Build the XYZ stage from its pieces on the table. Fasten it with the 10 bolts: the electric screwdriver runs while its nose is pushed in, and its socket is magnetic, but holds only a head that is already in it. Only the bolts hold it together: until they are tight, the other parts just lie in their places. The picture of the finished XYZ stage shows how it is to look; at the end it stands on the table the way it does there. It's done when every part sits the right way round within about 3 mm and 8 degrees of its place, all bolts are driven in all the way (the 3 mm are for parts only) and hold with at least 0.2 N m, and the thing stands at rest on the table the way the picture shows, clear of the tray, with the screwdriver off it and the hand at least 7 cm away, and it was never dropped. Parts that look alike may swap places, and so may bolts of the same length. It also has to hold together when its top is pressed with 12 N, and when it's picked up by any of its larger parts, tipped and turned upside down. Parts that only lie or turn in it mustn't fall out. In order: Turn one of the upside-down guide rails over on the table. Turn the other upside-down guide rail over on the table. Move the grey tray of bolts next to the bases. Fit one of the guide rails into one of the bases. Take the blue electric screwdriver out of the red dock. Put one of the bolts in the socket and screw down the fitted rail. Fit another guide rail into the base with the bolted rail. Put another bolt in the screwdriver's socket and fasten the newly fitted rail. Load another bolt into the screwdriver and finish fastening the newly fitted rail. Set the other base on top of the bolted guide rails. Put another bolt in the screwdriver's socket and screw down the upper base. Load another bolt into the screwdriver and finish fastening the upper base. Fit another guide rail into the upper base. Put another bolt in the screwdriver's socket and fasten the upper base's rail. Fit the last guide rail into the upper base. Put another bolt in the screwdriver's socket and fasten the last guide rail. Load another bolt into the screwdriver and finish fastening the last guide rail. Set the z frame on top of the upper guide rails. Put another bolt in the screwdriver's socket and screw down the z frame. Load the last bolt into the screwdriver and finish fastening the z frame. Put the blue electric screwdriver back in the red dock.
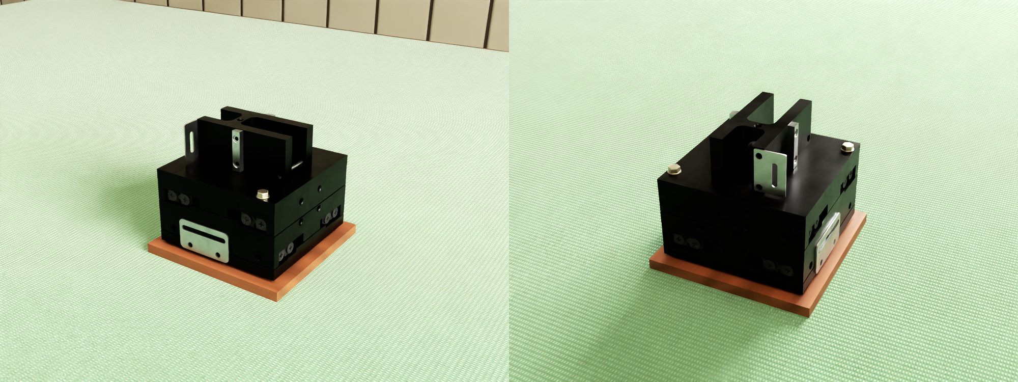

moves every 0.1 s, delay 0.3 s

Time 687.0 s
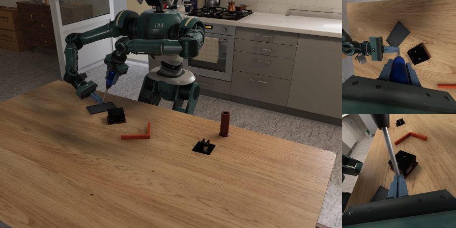C527 R410681639577555468456509410011e359623729 L425648633464590524576543451035e518595596

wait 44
R499499500 L501498499
R498498501 L502495498
R498497499 L502492496498500498500
R501496495499500501500 L502491493495500494500
R508498486499499503500 L501493488491500487500
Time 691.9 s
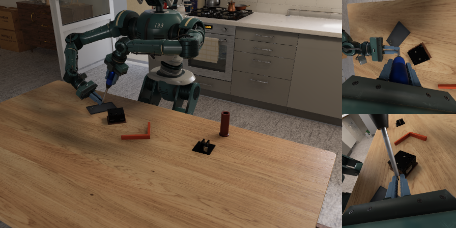C527 R410681639577555468457509410009e359623729 L425648632464590524576544451035e518595596

R518500476498498505500 L499497483487500480500
R523504471498498506500 L497500482485500478500
R523506472499498506500e507499466 L497503484486500481500
R518507479499499504500 L498505489490500487500e473489514
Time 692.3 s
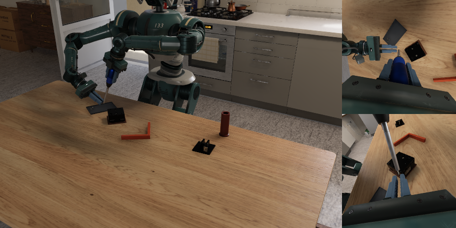C527 R412680636576557468457507410009e359623723 L426645628477596516580528448035e510588599

R510506488499500502500 L499505494495500493500
R503506496 L499503497498500497500
R501503500500500501500
hold
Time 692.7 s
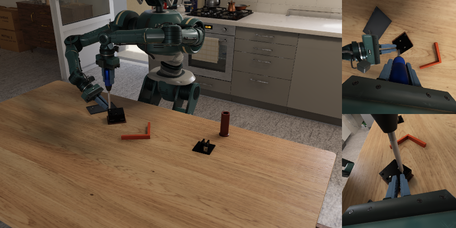C527 R421682625573561469459502409009e362624713 L425647622501600499584498445035e498583604

R500499500
hold
hold
hold
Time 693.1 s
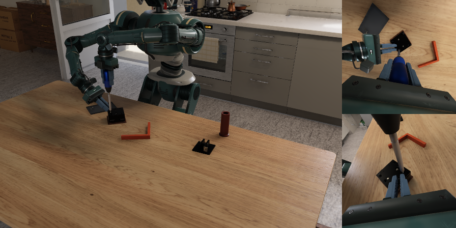C527 R421683625572562469459501409009e362624712 L425647622503600498584497445035e497583605

hold
hold
hold
hold
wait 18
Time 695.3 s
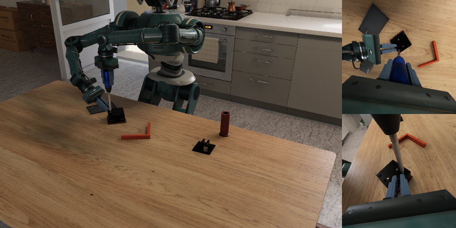C527 R421683625572562469459501409009e362624712 L425647622503600498584497445035e497584604

hold
hold
hold
hold
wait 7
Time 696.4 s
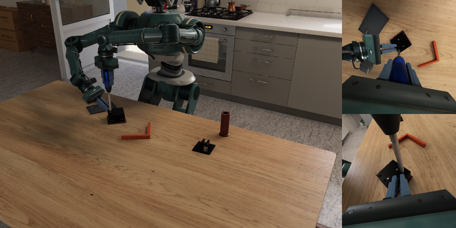C527 R421683625572562469459501409009e362624712 L425647622503600498584497445035e497584604

hold
hold
hold
hold
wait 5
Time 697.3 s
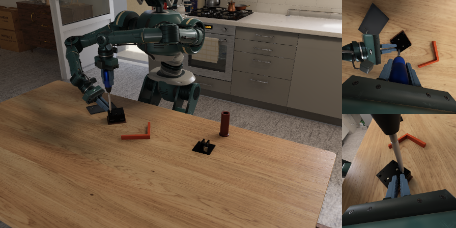C527 R421683625572562469459501409009e362624712 L425647622503600498584497445035e497584604

hold
hold
hold
hold
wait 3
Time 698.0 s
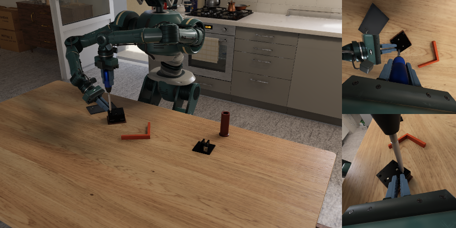C527 R421683625572562469459501409009e362624712 L425647622503600498584497445035e497584604

hold
hold
hold
hold
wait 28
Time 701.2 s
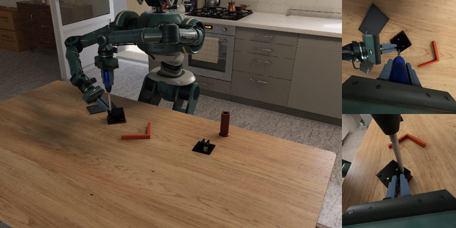C527 R421683625572562469459501409009e362624712 L425647622503600498584497445035e497584604

hold
hold
hold
hold
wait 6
